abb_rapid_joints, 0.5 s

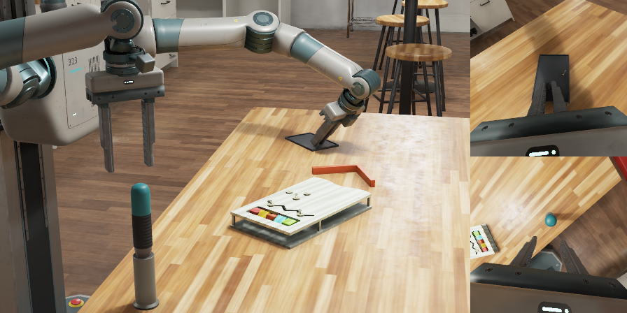R joints 138 70 -121 103 -72 101 -103, 502 -492 263, 0 0 -100, -72 -70 0, 62. L joints 94 34 -125 54 -76 105 -14, 611 490 20, -56 31 -77, 48 88 0, 16. Torso joints 578. Base. Camera 1136 -1682 720, -32 89 -32, 94 34 -1
T_ROB_R: MoveAbsJ [138.1,69.9,-121.1,103.3,-72.0,100.6,-103.4], vmax, fine, tool0;
T_ROB_R: g_MoveTo 61.8;
T_ROB_L: MoveAbsJ [94.3,34.2,-124.5,53.9,-76.5,105.4,-14.3], vmax, fine, tool0;
T_ROB_L: g_MoveTo 15.7;
Set_torso [577.5];
Set_base [0.0,0.0,0.0];

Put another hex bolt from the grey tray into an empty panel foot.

T_ROB_R: MoveAbsJ [138.1,69.8,-121.1,103.2,-72.0,100.6,-103.4], vmax, fine, tool0;
T_ROB_L: MoveAbsJ [94.1,34.1,-124.6,53.8,-76.6,105.3,-14.2], vmax, fine, tool0;
T_ROB_L: g_MoveTo 0.0;
Set_base [-0.2,0.0,0.0];
